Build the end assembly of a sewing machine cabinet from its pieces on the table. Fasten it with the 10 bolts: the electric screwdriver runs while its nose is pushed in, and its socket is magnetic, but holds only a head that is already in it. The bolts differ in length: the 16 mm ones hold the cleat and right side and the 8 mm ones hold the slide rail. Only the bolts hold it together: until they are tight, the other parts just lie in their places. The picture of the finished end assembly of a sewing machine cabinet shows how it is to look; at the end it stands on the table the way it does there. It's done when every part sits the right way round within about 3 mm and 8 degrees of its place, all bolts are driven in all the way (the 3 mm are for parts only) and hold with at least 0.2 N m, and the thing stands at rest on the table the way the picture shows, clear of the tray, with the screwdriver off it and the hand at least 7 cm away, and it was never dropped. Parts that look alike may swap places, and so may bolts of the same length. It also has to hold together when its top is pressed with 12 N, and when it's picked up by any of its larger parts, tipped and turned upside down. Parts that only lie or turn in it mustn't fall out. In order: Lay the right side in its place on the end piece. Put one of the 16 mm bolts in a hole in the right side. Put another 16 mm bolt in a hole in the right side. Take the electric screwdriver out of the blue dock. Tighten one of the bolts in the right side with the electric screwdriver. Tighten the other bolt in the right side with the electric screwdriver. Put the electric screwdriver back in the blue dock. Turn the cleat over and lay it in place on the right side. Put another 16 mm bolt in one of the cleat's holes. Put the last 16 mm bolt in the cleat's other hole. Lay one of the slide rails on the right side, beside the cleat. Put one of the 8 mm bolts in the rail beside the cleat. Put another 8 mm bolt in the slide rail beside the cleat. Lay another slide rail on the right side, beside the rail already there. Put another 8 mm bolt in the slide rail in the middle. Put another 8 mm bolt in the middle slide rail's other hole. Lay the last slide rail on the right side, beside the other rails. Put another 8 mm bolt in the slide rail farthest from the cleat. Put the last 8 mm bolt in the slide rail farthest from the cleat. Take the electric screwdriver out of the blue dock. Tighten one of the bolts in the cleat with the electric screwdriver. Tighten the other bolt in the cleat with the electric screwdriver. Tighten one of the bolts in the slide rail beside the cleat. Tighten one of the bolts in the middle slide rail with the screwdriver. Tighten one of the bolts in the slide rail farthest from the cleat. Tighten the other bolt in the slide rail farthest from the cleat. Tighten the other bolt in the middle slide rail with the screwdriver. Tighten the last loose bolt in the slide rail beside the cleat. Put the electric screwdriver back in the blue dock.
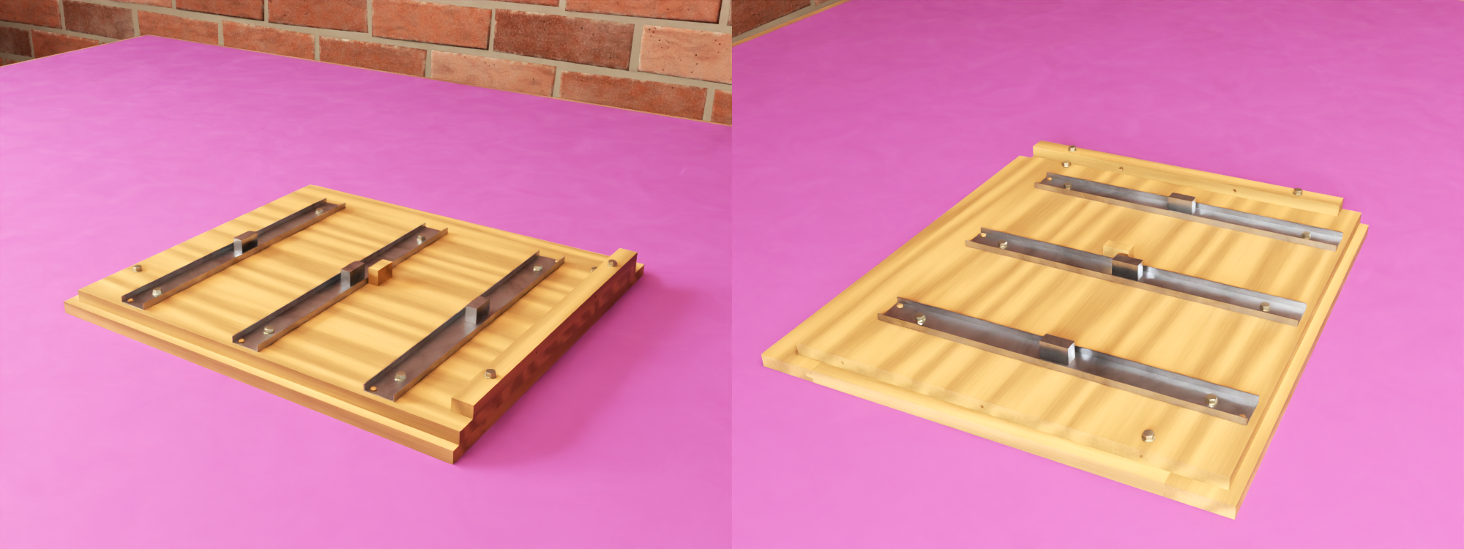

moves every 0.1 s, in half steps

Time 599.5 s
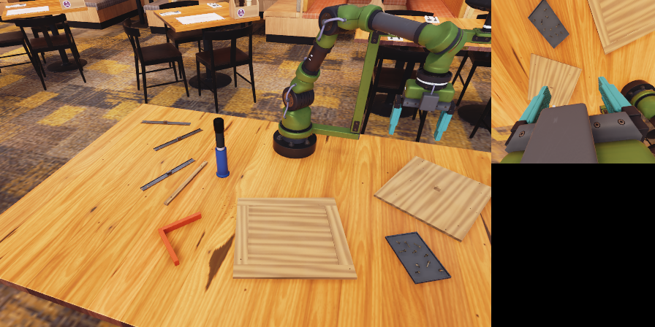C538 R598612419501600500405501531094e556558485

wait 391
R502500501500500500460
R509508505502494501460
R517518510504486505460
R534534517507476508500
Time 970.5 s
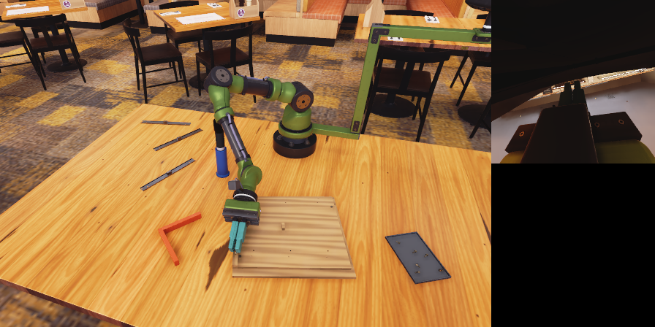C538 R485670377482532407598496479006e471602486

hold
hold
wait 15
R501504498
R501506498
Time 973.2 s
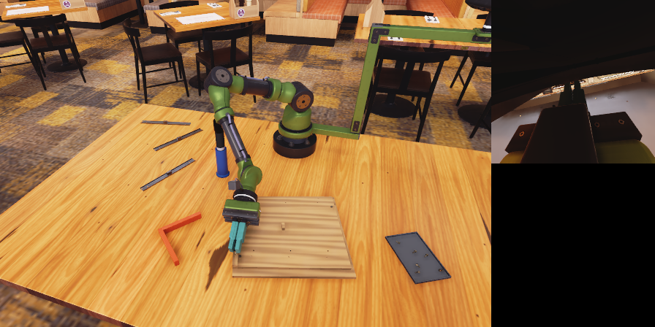C538 R485670377482532407598496479006e471602486

hold
hold
hold
hold
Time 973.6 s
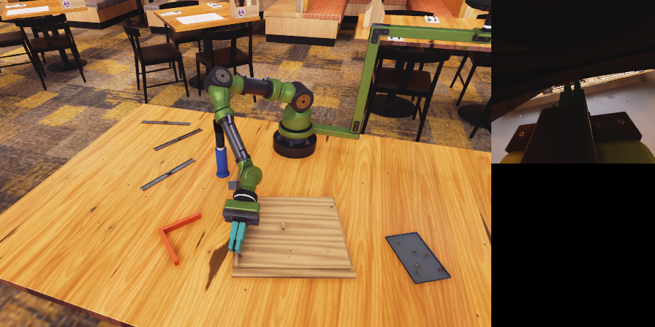C538 R485670376482532407598496479006e471602486

hold
hold
hold
hold
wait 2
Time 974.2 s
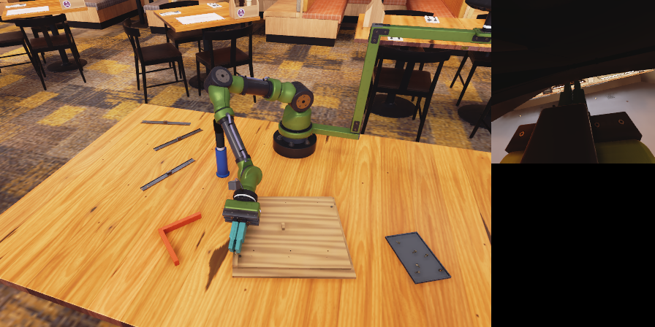C538 R485670376482532407598496479006e471602486

hold
R501502498
R501504498
R500506500501498498500
R500500500500500500500
hold
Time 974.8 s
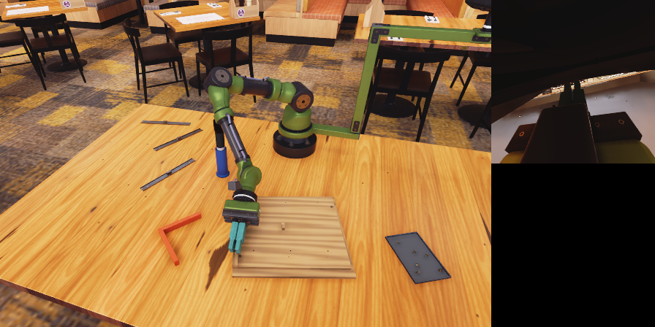C538 R485670376482532407598496480006e471603486

hold
hold
hold
hold
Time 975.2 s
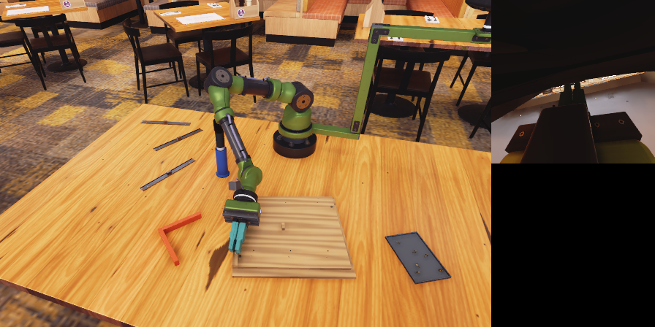C538 R485670376481532407598497479006e471603485

hold
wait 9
R500500500501500498500
R500502500
R499504502
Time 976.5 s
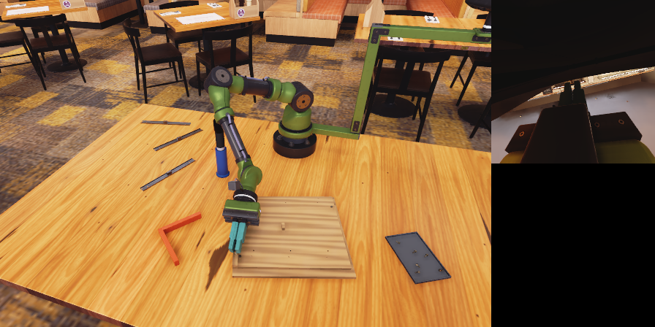C538 R485670376482532407598496479006e471602485

R499506502
R499510502
R499512502
R500500500
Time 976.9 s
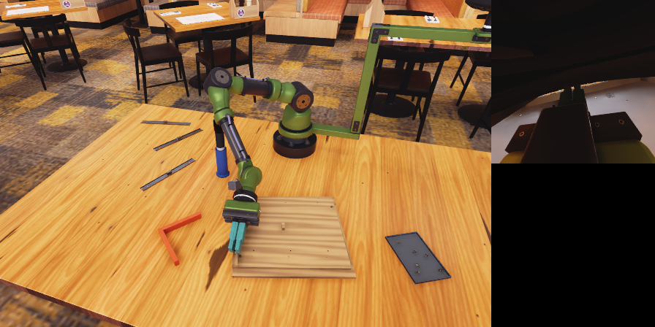C538 R484670376482531407598496479006e471603486

hold
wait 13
R499500502
R499502502
R500504500
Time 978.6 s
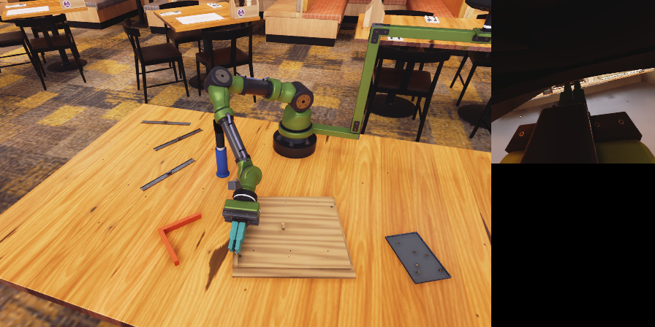C538 R485670377482532407598496479006e471602486

R500506500
R500508500
R500500500
hold
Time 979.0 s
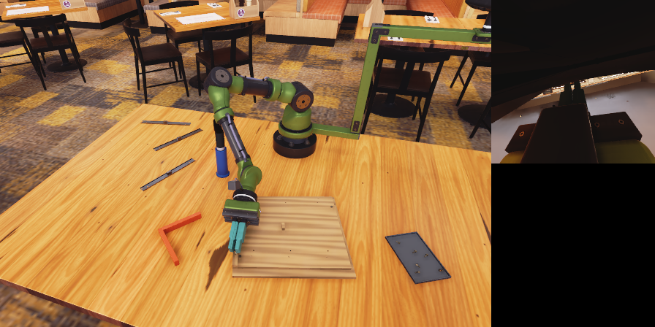C538 R484670377482532407598496479006e471603486

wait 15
R498502499
R499504497
R500506500
R502508501
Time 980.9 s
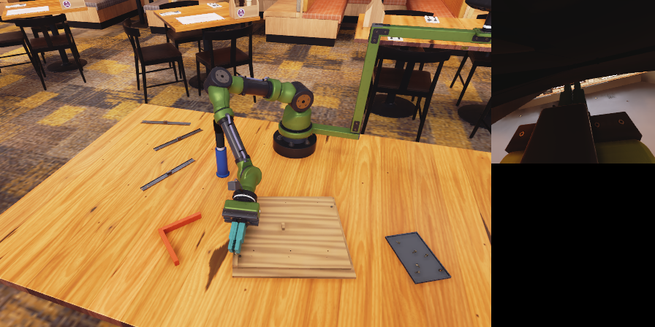C538 R484670376482532407598496479006e471603486

R501512503
R500500500
hold
hold
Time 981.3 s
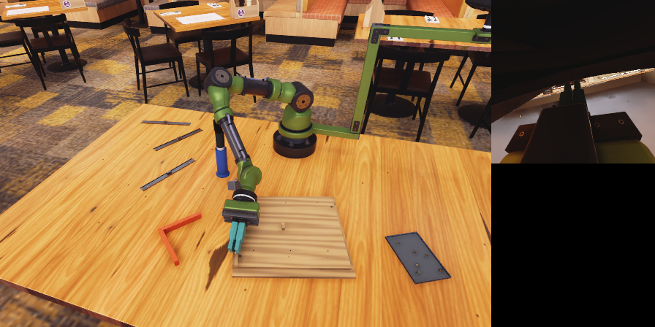C538 R484670376482532407598496479006e471603486

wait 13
R502502501
R502504501
R502506501
R502508501
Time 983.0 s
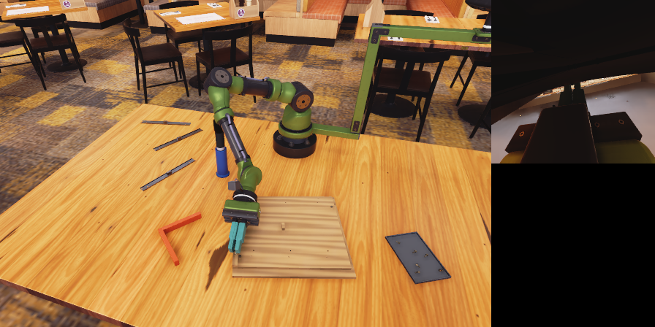C538 R484670376481532407598496479006e471603486

R500500500500500500500
R502500501
hold
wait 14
R500502500501498498500
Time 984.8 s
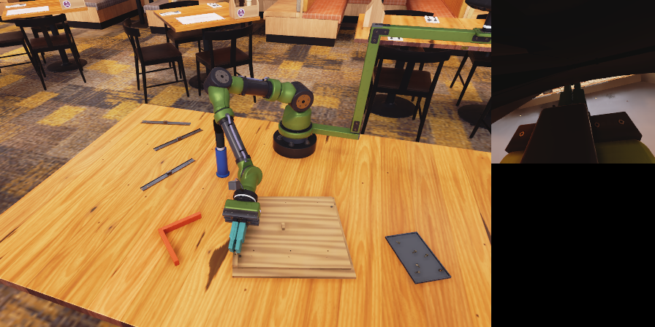C538 R485670377482532407598496479006e471603486

R500504500
R500506500
R500508500
R500500500
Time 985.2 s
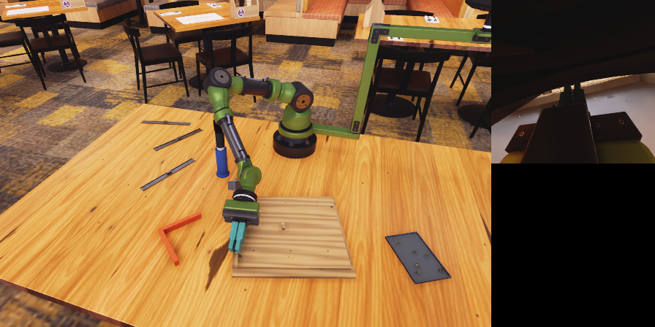C538 R485670376482532407598496480006e470603486

hold
hold
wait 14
R499504502
hold
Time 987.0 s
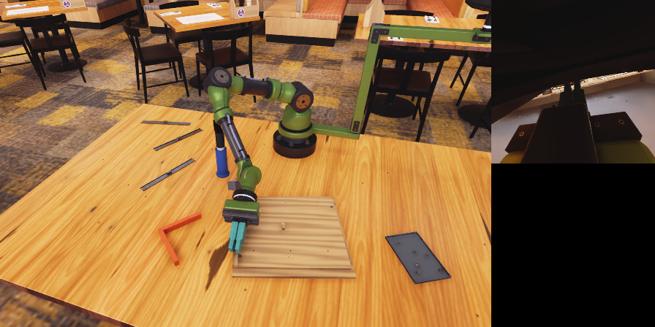C538 R485670377483532407598496480006e471603486

R499508502
R500510500
R500500500
hold
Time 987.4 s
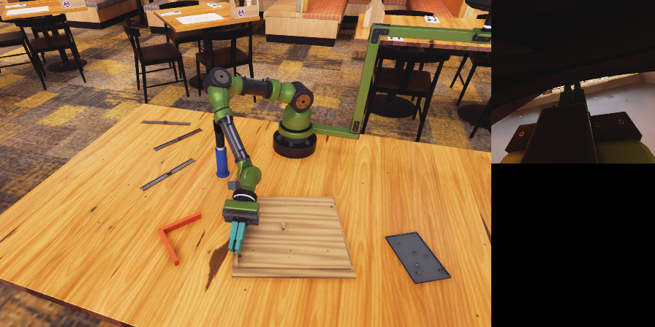C538 R485670377482532407598496480006e470603486

hold
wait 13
R500500500499500502500
R501500503495500501500
R501498503489500503500
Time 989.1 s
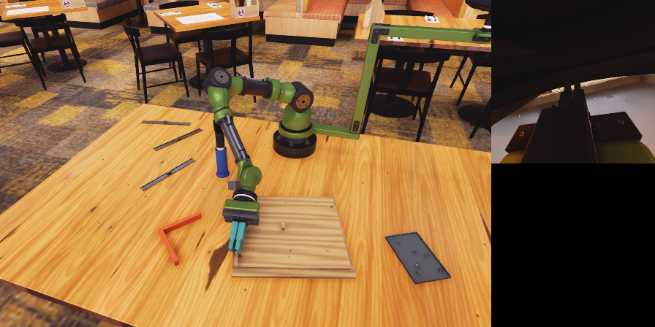C538 R485670377482531406598496480006e470604487

R500498504486500504500
R500500500500500500500
hold
hold
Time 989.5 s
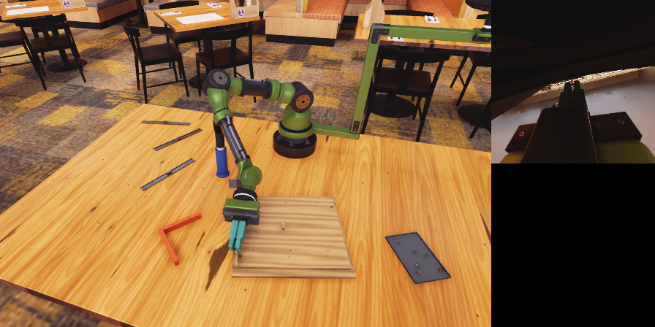C538 R485668376482528406598497480006e470605487

hold
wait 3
R501502503
R501500503
R500498500
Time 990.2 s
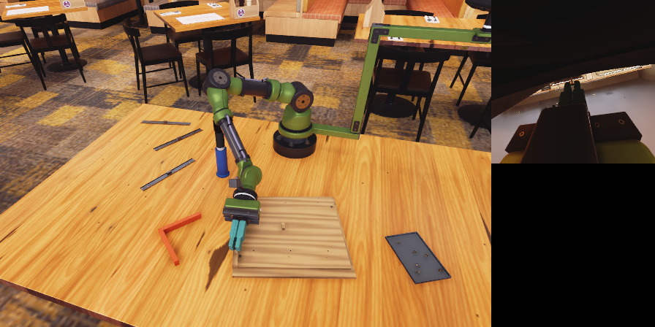C538 R485668377482528406598496480006e469605487

R499496497
hold
hold
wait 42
R500498500
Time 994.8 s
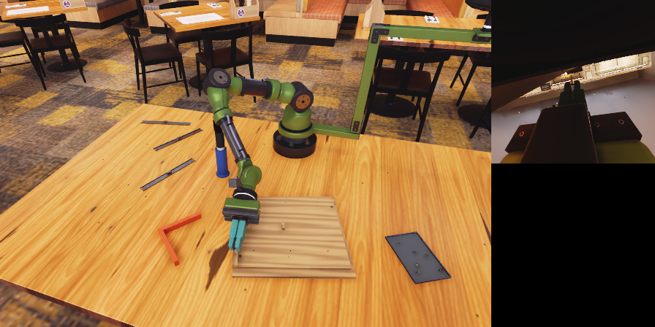C538 R485667376482528406598497480006e470604487

R500494500503500499500
R502490501508498498500
R503486499520494498500
R502488501531492495500
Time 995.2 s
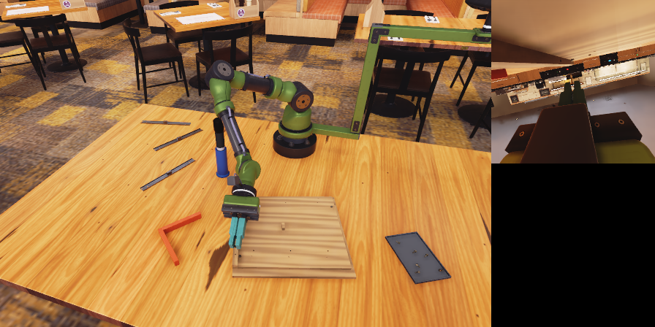C538 R485665376485537408598497483006e472598487

R501496505545490494500
R499504513555488492500
R494508519558490492500
R488510525558492492500
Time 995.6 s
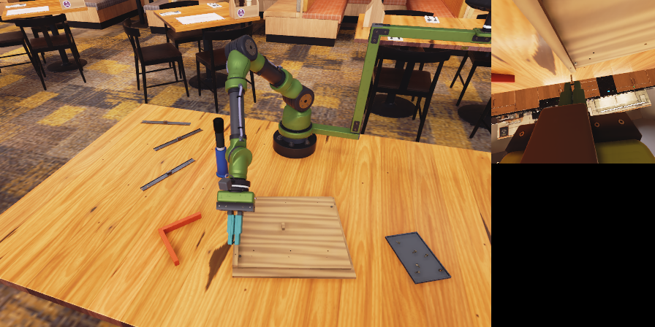C538 R484667379495570429599496489006e490578481

R480510530560494493500e610458436
R471510534560498495500
R455522539562504496500
R445532535562508496500
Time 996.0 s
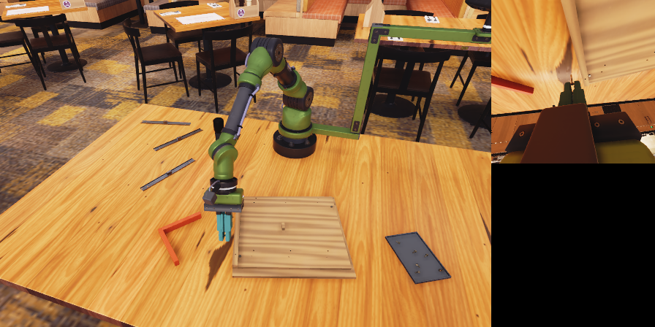C538 R477670386498594465599497488006e508574467

R442542529554510499500
R448548518544510500500
R462548510529508498500
R477542503516506500500
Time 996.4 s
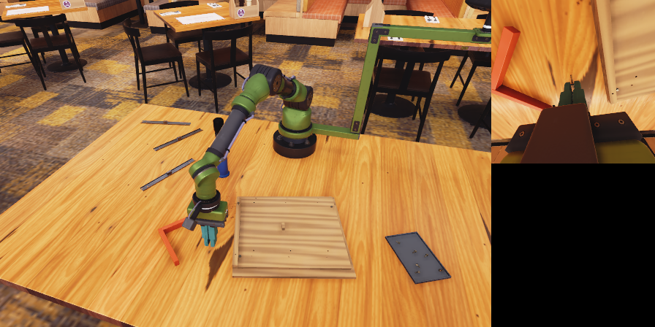C538 R467679389498600492598500482006e507589455

R488530500
R497516501
R499506502500500500500
hold
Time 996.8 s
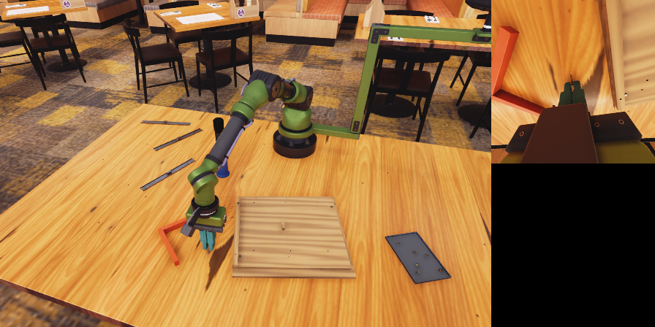C538 R466682389498600494598501481006e506592453

hold
hold
hold
R500500500500500500516
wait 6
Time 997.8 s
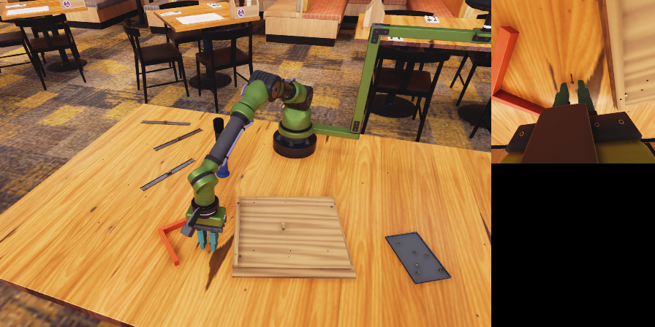C538 R466682389498600494598501481022e506592453

hold
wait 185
R500500500503502499500
R500500500506504497500
R500502500509506496500
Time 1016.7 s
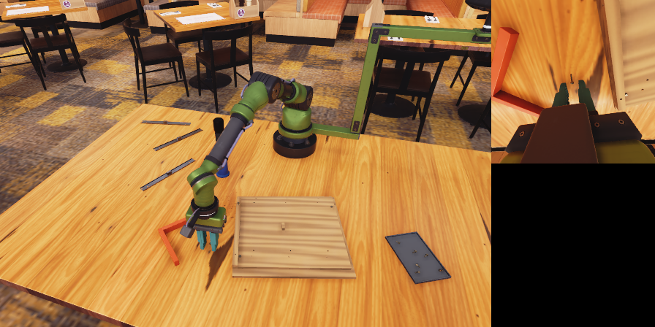C538 R466682389499600496598501480022e506594452

R500502500514508496500
R500502500514508496500
R500500500510506499500
R500502500505504499500
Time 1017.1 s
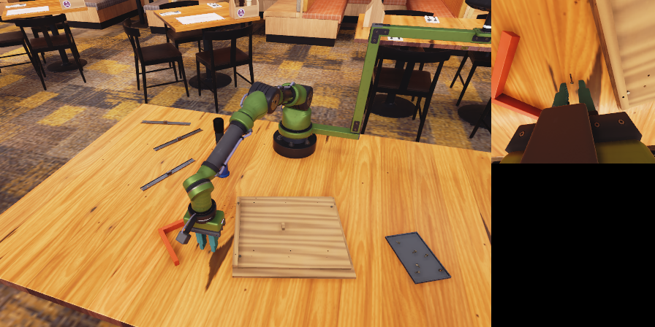C538 R466682390501600504597500475022e505599449

R500504500
R497504501
hold
R500502500
hold
R500502500500500500478
hold
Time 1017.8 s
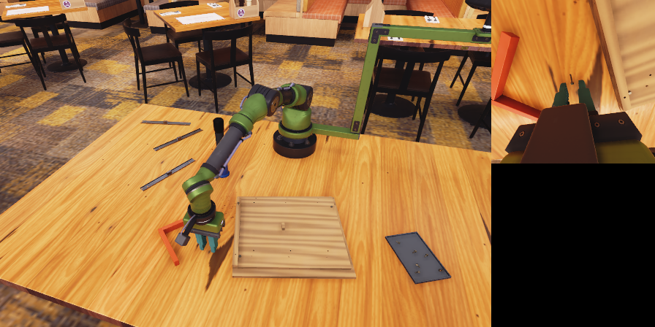C538 R466683390501600505596500474022e505601449

hold
hold
hold
R504502498500500500500
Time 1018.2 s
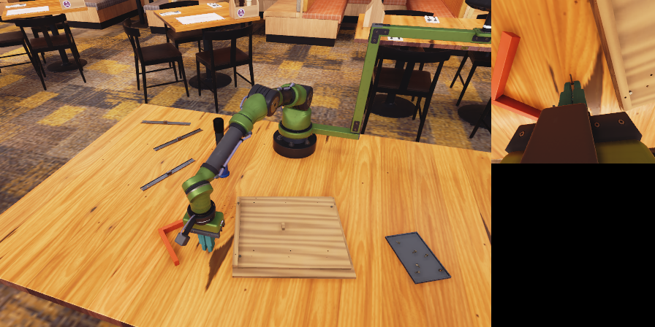C538 R466683390501600505596500474006e505601449

R503502499
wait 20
R500500500
R500498500
R500490500
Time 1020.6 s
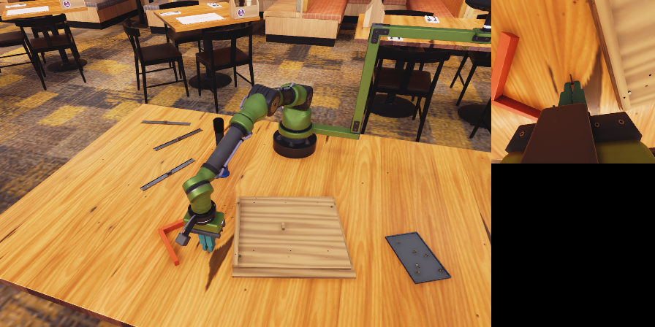C538 R466683390501600505596500474006e505601449

R501480498498498503500
R502474497492494507500
R505470496484490512500
R507474495474484517500e520422537
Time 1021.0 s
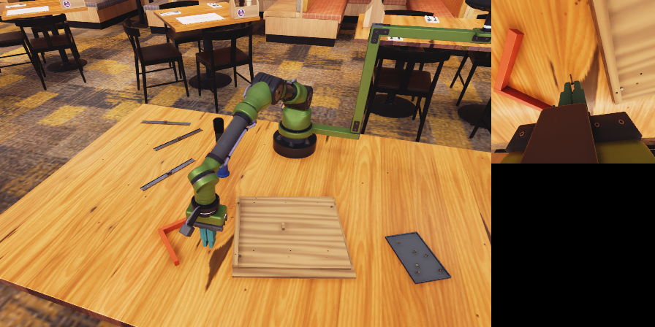C538 R467677389495600497598505479006e508593451

R511478493464478526500
R515480490458474529500
R517482487456474528500
R517484487453478526500
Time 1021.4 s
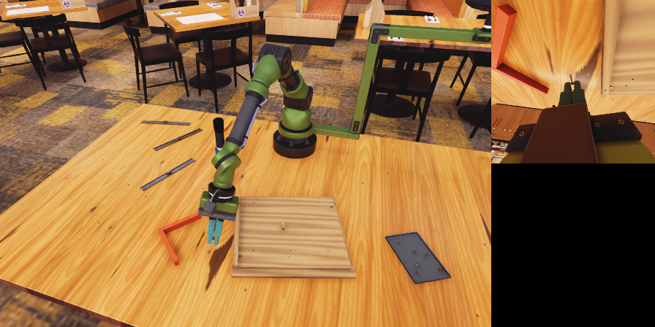C538 R470673387479591465598520493006e513577461

R517484487449482524500
R520482486446484522500
R521480484443486518500
R524478482443492511500
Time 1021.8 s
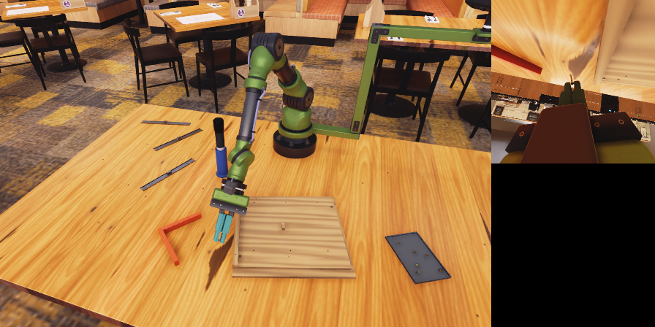C538 R475670384472566431595531492006e508571470

R528478479442496504500e420528530
R532480477445500491500e407546530
R532480477452502479500e403560532
R532486477460500473500e413564531
